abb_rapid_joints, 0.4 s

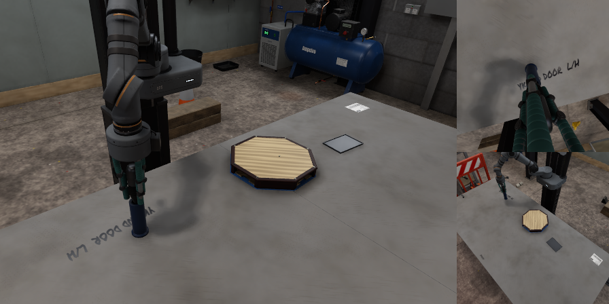R joints 37 -3 43 99 -13 47 -71, 496 -312 138, -5 2 -100, 42 -90 -4, 35. Torso joints 791. Base. Camera 1184 -618 715, -63 58 -52, 66 75 4
MoveAbsJ [37.1,-2.6,42.8,99.1,-13.2,47.2,-71.2], vmax, fine, tool0;
g_MoveTo 35.0;
Set_torso [791.1];
Set_base [0.0,0.0,0.0];

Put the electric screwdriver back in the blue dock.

MoveAbsJ [36.9,-2.4,44.6,99.0,-12.8,45.1,-70.4], vmax, fine, tool0;
g_MoveTo 26.3;
